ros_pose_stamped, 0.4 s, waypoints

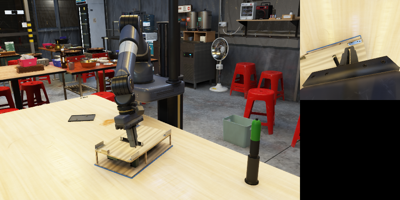R 453 490 876, -6 16 -99, 95 31 -1, 6. Base. Camera 977 1286 1332, -58 -76 -29, -79 61 -3
pose: {position: {x: 0.4527, y: 0.4904, z: 0.8762}, orientation: {x: -0.587, y: -0.805, z: -0.048, w: 0.071}}
gripper: {position: 0.0060}
base: {forward: 0.0000, left: 0.0000, turn_left: 0.000}

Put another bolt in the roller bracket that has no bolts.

pose: {position: {x: 0.4523, y: 0.4932, z: 0.8682}, orientation: {x: -0.586, y: -0.806, z: -0.050, w: 0.071}}
gripper: {position: 0.0000}
base: {forward: 0.0000, left: -0.0006, turn_left: 0.000}
